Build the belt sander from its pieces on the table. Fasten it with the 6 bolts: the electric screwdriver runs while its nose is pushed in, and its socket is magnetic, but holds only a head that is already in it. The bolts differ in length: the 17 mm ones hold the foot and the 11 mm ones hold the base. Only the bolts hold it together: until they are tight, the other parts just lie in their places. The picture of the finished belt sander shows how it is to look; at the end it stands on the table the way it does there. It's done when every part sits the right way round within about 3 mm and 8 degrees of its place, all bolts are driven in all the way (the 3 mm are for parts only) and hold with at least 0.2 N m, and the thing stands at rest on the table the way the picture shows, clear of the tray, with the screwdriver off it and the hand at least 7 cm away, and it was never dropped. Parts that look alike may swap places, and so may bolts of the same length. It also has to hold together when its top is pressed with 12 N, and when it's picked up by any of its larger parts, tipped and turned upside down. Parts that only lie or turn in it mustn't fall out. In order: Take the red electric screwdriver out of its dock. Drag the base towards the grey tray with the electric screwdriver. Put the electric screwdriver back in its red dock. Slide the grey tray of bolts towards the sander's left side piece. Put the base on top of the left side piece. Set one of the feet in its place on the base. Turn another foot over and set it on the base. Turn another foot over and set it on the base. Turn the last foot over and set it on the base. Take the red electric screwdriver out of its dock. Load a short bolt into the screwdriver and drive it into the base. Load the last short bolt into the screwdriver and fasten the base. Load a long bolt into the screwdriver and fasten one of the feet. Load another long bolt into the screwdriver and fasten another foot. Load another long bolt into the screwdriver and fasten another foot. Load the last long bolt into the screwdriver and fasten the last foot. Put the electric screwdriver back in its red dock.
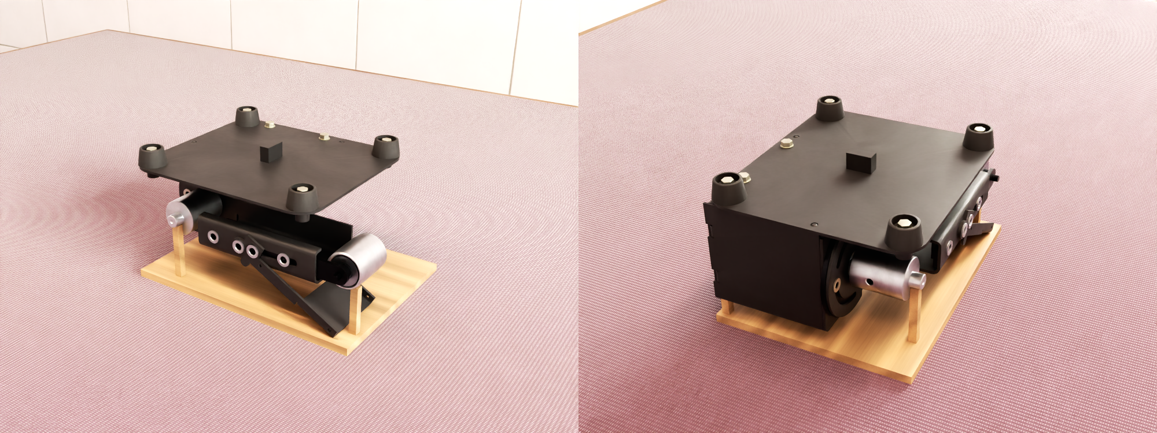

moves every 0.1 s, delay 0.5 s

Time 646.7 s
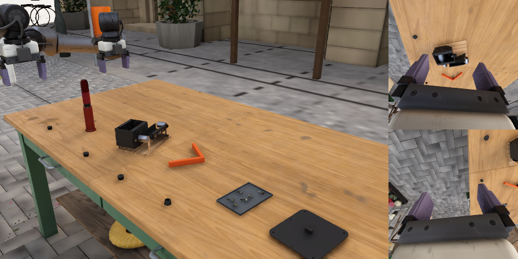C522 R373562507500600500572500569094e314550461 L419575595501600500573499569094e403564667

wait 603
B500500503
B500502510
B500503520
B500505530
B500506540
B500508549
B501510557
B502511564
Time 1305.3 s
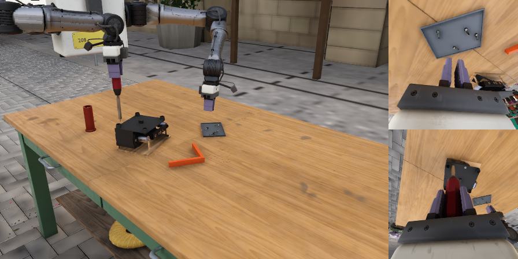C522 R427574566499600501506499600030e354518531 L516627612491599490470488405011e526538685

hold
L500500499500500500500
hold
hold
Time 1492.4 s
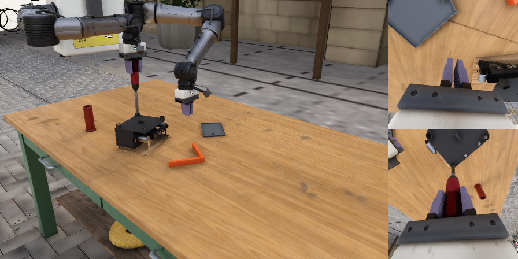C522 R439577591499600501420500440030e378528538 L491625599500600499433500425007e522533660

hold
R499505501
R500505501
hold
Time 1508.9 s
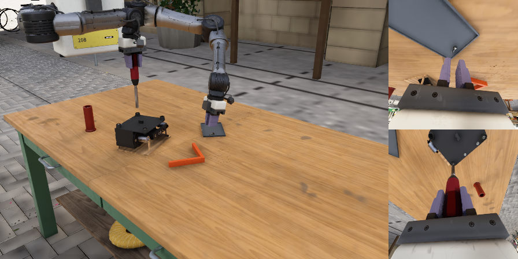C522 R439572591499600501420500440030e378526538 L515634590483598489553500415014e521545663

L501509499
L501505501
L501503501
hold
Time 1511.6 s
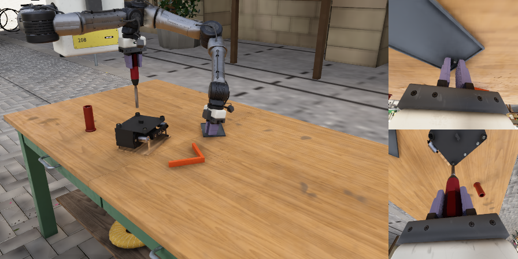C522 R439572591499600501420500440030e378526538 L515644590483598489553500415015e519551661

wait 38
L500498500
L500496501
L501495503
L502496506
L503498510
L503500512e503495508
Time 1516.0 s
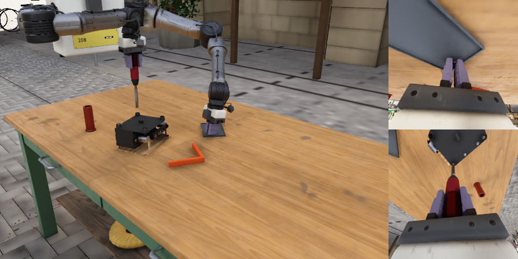C522 R439572591499600501420500440030e378526538 L515644590483598489553500415008e519551661

L503501512
L502502509
L500504505
L500503502
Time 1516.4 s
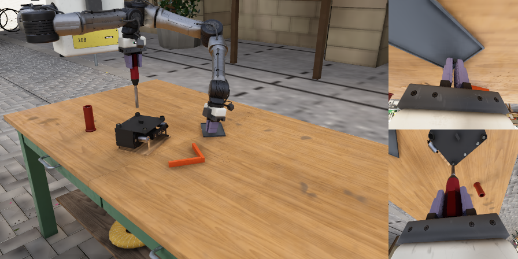C522 R439572591499600501420500440030e378526538 L516642592483598489553500415008e520550664

L500502500
hold
L500501500
hold
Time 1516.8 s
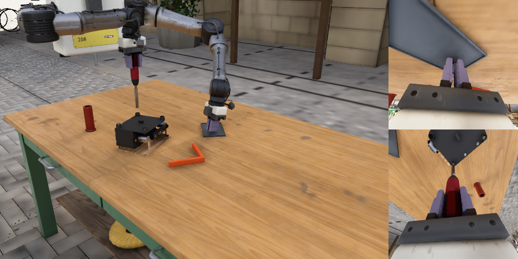C522 R439572591499600501420500440030e378526538 L516643596483598489553500415008e521549666

hold
hold
hold
hold
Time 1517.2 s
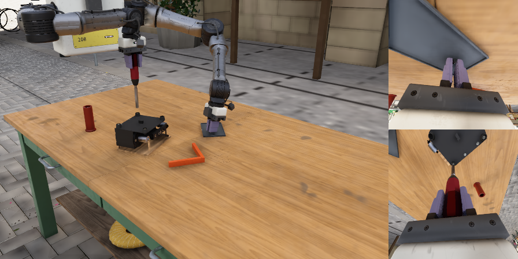C522 R439572591499600501420500440030e378526538 L516644596483598489553500415008e521549666

hold
hold
hold
L500500499500500500514
L500500499500500500506
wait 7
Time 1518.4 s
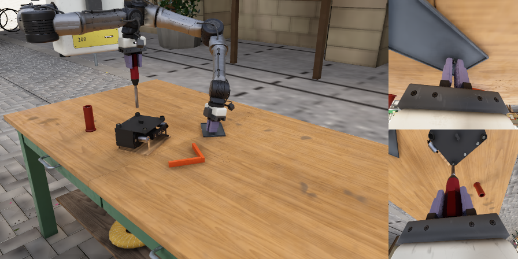C522 R439572591499600501420500440030e378526538 L516644596483598489553500415014e521550666

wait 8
L500498500
L500496500
L500491500501502499500
L500487499501504498497
L498485499502508495507
L496486500504512492500
L495489500504513492500
L495493499503511494500
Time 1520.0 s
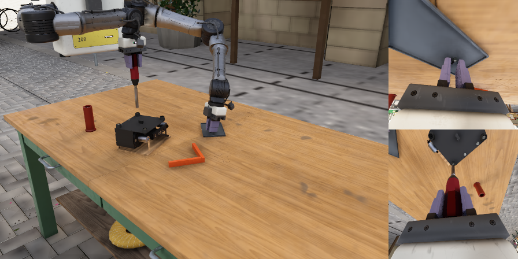C522 R439572591499600501420500440030e378526538 L516642596483598489552500414014e521549666

L497497500502506496500
hold
hold
hold
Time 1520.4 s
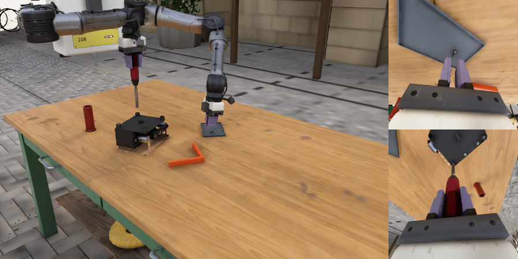C522 R439572591499600501420500440030e378526538 L515636596491599495539499408011e522544665

hold
hold
hold
hold
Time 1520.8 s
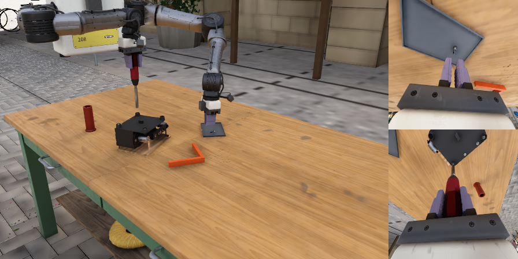C522 R439572591499600501420500440030e378526538 L514636596494600497534500406011e522543663

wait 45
L500503499
L500507500
L499513500e498505495
L499517501
L500517500
L500513500
L500508499
L501505500
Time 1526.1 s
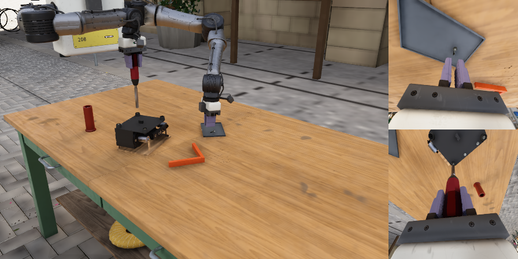C522 R439572591499600501420500440030e378526538 L514638596494600497534500406011e521544662

L501503500
hold
L500501500
hold
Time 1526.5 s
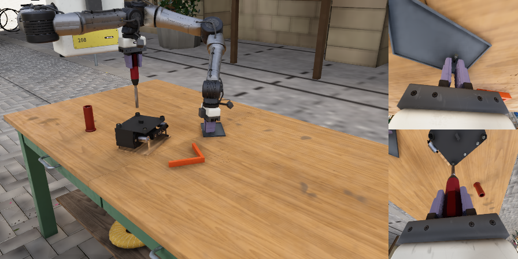C522 R439571591499600501420500440030e378526538 L514644596494600498534500406011e520547661

hold
L500500499
hold
hold
hold
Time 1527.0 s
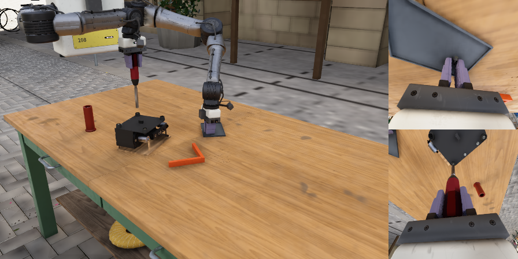C522 R439572591499600501420500440030e378526538 L514645596494600497534500406011e520548661

hold
hold
L500500500
hold
hold
hold
hold
L500500500500500500489
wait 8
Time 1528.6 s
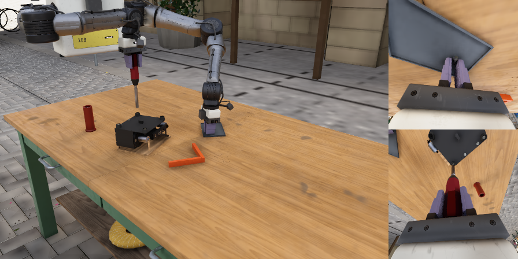C522 R439572591499600501420500440030e378526538 L514645596494600498534500406007e520548661

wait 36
R499499499 L500499500
R494496492500502500500 L500495500
R487493483500504500500e480493492 L500489500500501500500
R478488471500508500500 L499479499498502500500e504485506
R470485462500512500500 L497470497496505499500
R466481456500515500500 L489463491491511497500
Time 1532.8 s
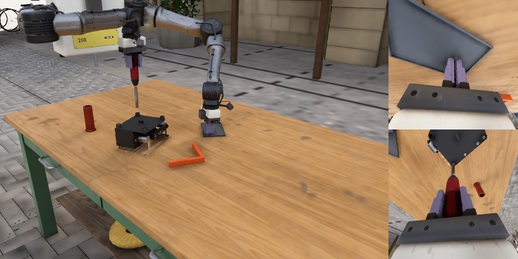C522 R439572591499600501420500440030e377526538 L514645596494600498534500406003e520548661

R466484455500516501500 L480465486486518495500
R470479455500518500500 L470465481481523491500
R477477454499519500500 L466469478479526488500
R488474453500520500500 L464474476478527485500
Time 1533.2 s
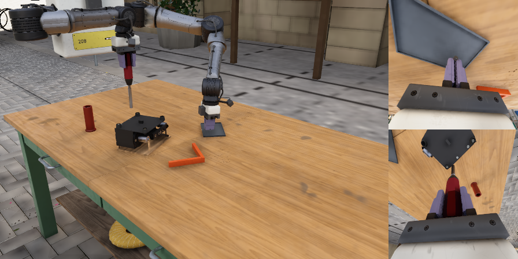C522 R431567580500600501414500448030e365522533 L514637596495600495531496405003e522542663

R499472454500521501500 L465477476478527483500
R515471460500521500500 L466481477478527481500
R530472467499521500500 L468483476479526478500
R543475477499520500500 L467483475479524476500
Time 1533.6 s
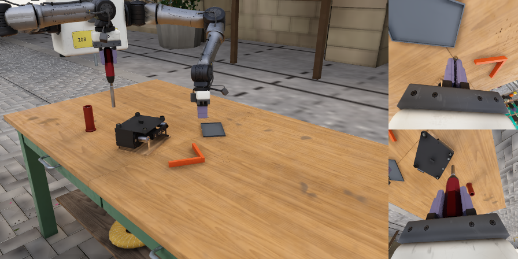C522 R419560562500600501404500471030e345519530 L503623589502596472499472404003e524536667

R551478485499519500500e547483510 L466483474480522474500
R554482493499518500500 L465483474480520472500
R555485498500517500500 L465483472481518470500e486515469
R555490502500515499500 L465483469481515469500
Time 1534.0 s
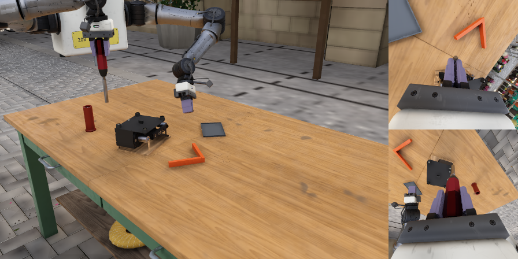C522 R423549545500600501400500501030e345514530 L489615579510581442455452425003e523538666

R553495504499512499500 L467484465482513468500
R541502505499508500500 L471486460484510470500
R527508505499505500500 L477488458487508474500e474503458
R513510502 L487492463491505482500
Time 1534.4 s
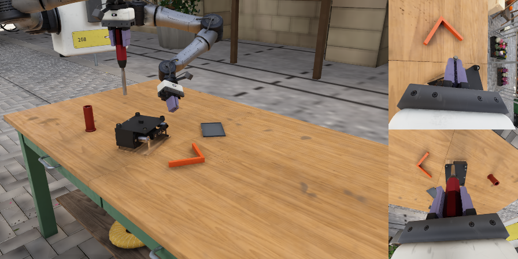C522 R444541541499600501404499527030e365509535 L475608568517557419419461456003e519545656

R505508501 L496494472495502490500
R501504501 L502498484498500496500
R501502501 L502499492
L501500496
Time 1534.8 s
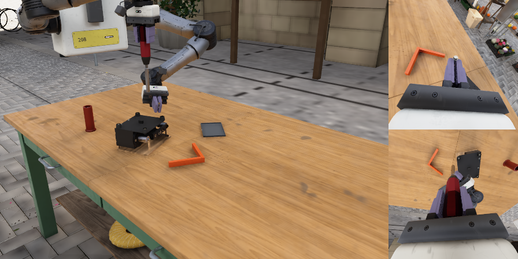C522 R461541543500600501408499539030e381509542 L463602552522529407403492475003e509549639

R500500500
hold
hold
hold
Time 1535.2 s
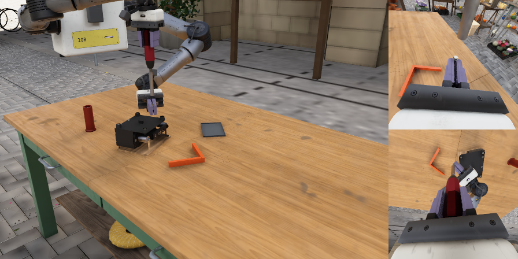C522 R462544543500600500408500540030e382510543 L463601544522522405403500477003e505549634

L501500499
hold
hold
hold
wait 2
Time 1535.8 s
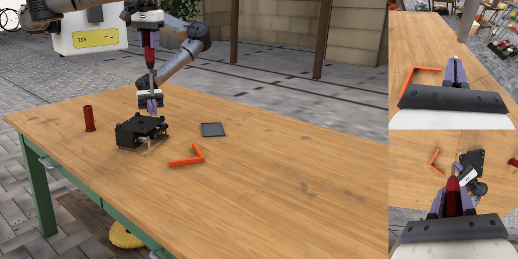C522 R462544543500600500408500540030e382510543 L463601543522522405403500477003e505549633

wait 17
R500501500
R500503500e499499500
R501508500
R501511500
R501513499
R500510499
R500506499
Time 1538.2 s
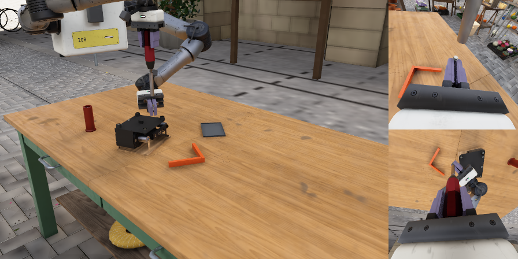C522 R462545543500600500408500539030e382510542 L463601543522522405403500477003e505549633

R500503500 L500499500
hold
R501501500
hold
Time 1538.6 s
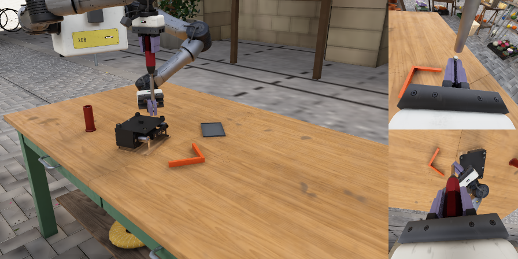C522 R462549543500600501408500539030e382513542 L463601543522522405403500477003e505549633

R500501499
R500500499
R500500500
hold
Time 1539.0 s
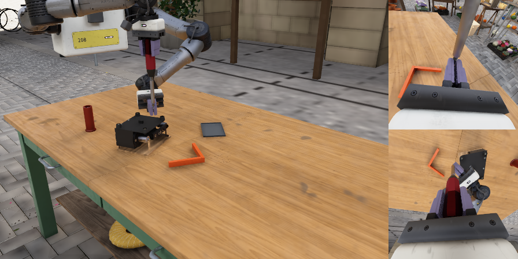C522 R462551543500600500408500539030e382513542 L463601543522522405403500477003e505549633

hold
hold
hold
hold
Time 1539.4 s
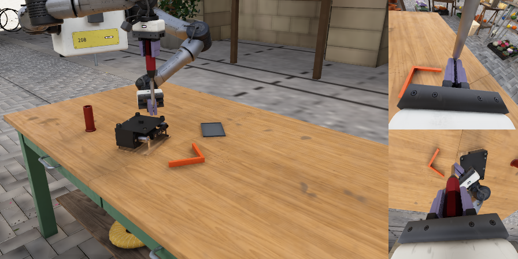C522 R462552543500600500408500540030e382514542 L463601543522522405403500477003e505549633

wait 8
R500500500
hold
hold
R500500500
hold
R500501500
hold
hold
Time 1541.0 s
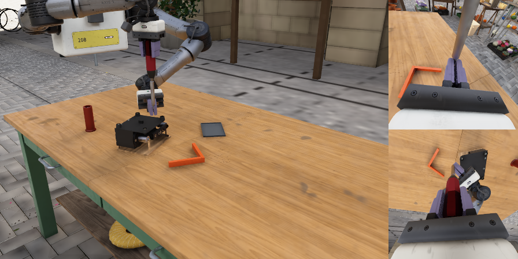C522 R462552543500600500408500539030e382514542 L463601543522523405403500477003e505549633

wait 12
R499501500
hold
R499500500
hold
R500500500
L500501500
hold
hold
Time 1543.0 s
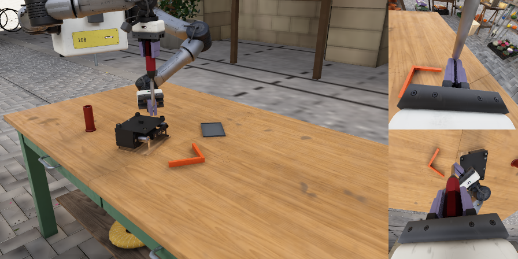C522 R462552543500600500408500540030e381514541 L463601543522523405403500477003e505549633

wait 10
L500501500500500500514
L500501500500500500506
hold
hold
hold
hold
hold
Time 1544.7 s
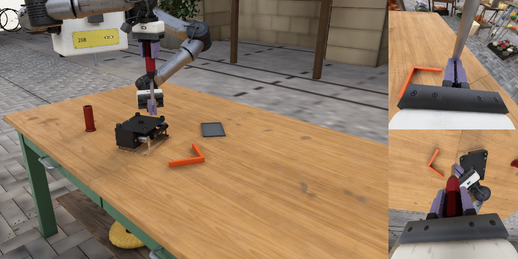C522 R462553543500600500408500539030e381514541 L463601543522522405403500477003e505549633

hold
hold
hold
hold
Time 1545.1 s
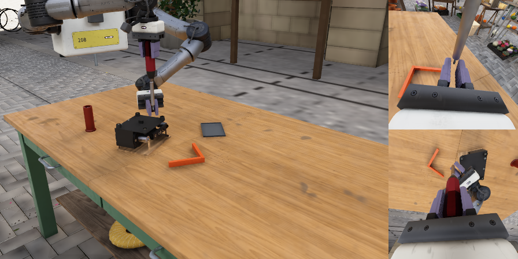C522 R462552543500600501408500539030e381514541 L463601543522522405403500477007e505550633

hold
hold
hold
hold
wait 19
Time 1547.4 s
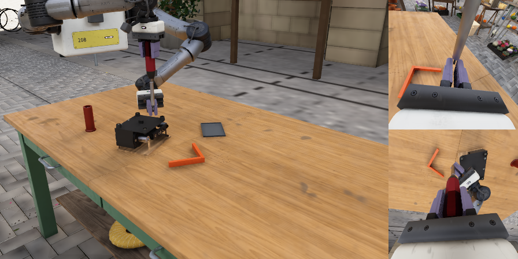C522 R462552543500600500408500540030e381514541 L463601543522522405403500477008e505549633

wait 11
R500498500
R500496499
R501493499
R501490500
R501488500
R500487500
R499488500
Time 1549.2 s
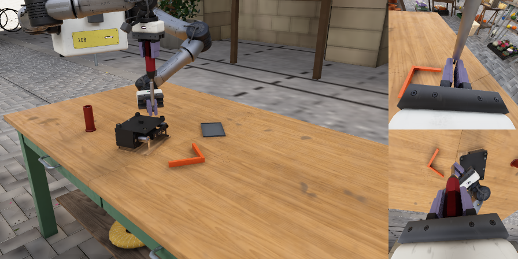C522 R462552543500600501408500539030e381514541 L463601543522522405403500477008e505549633

R499490500e499492501
R500492500 L500500504
L499501510
R500498500 L498502517501500500500
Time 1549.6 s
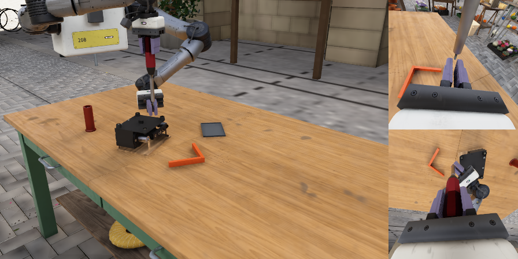C522 R462548543500600501408500540030e382512542 L463601543522522405403500477008e505549633

L496503522
L498505529504500503500
L504506538508498508500e516494522
R501498502 L514505545513497512500
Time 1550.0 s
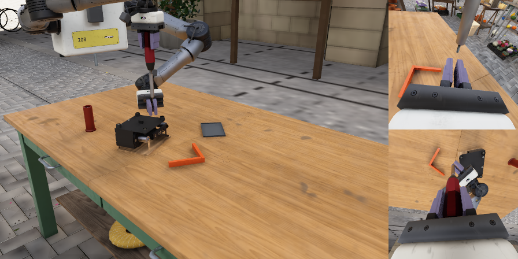C522 R462545543500600500408500540030e382510542 L462601545522522405403500477008e506550634

R502496506 L523504546517495515500
R503496515500498500500 L532505545521493518500
R504498529500495500500 L536505542524491520500e524466541
R506505540500493500500e508501505 L539504540526489520500
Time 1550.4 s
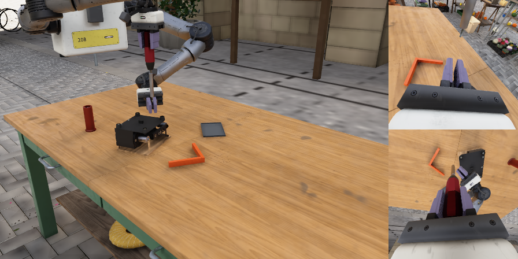C522 R462545543500600500408500540030e381510542 L462603557522529407403497476008e510549641

R508514546501491500500 L541503540528487520500
R508522547501490500500 L542500539528485519500e511463535
R506531545500490500500 L541500536527485517500e508475533
R504533541500491500500e513517506 L539499535526484515500e506486531
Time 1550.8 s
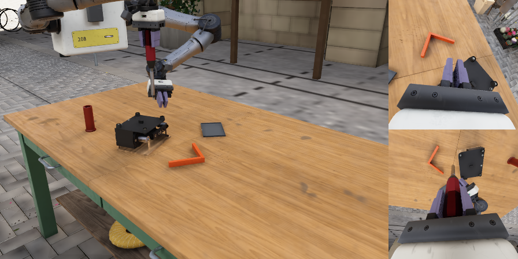C522 R463544549500600500407500537030e382509543 L473605576519558421408482464008e520540657

R503536534500493500500 L540501535526484513500
R502533526501494501500 L540500537525485511500e502493523
R502522515500496500500e506511503 L541497537523486508500e502499525
R501517505 L537500533519488506500
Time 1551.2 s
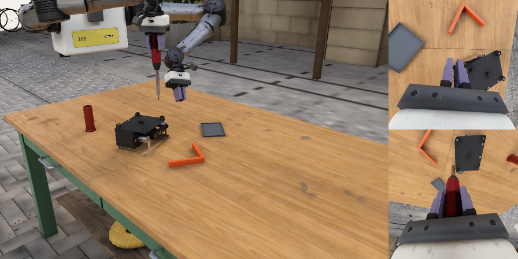C522 R466553568500600501403500524030e388512545 L489605592512587452424477439008e525525672

R500508501 L528499526513492504500
R499506500 L518500516508496502500
R499502500 L509499508504498501500
R499502499
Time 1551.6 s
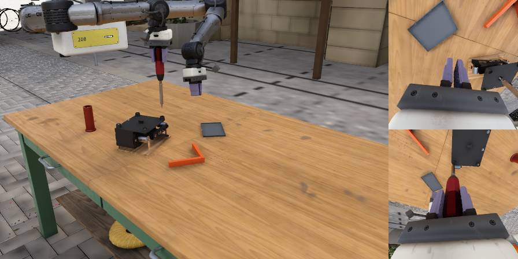C522 R466567579500600501401499515030e392521547 L505605607504599486442491419008e526523683

R499501499
hold
R500499500
hold
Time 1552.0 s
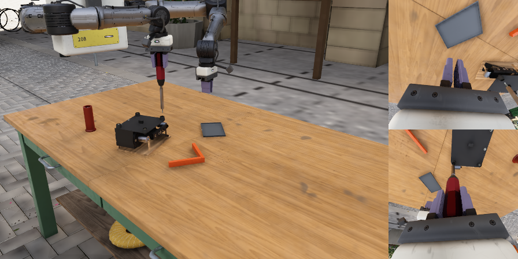C522 R466569580500600501401500515030e392522547 L513605615500600499448499414008e526524687

hold
hold
hold
hold
hold
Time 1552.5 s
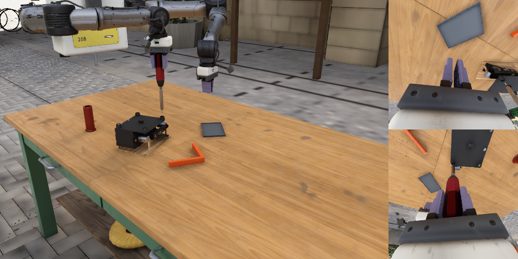C522 R466570579500600501401500515030e391522547 L513605615500600500449500414008e526524687

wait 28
R500500500
R500501500
R499503499
R499504499
R499505500
R500503500
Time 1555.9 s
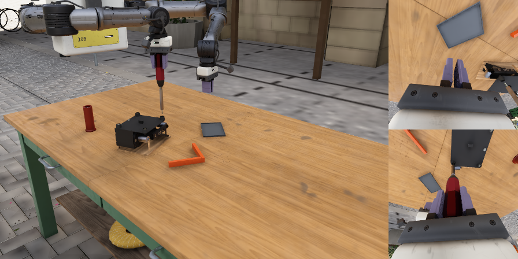C522 R466570579500600501401500515030e391522547 L513605615500600500449500414008e526524687

R500501500
R500500500
R500500500
R500501500
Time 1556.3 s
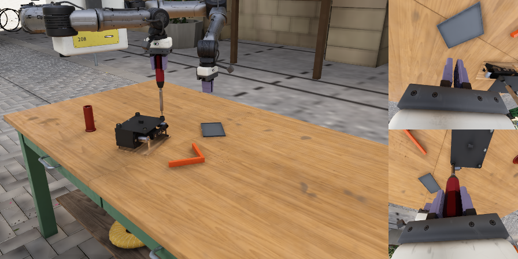C522 R466572579500600501401500515030e391523547 L513605615500600499449500414008e526524687

hold
R501500500
hold
hold
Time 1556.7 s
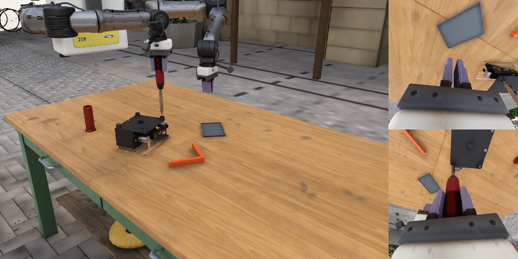C522 R466573579500600501401500515030e391524547 L513605615500600499449500414008e526524687

hold
hold
hold
hold
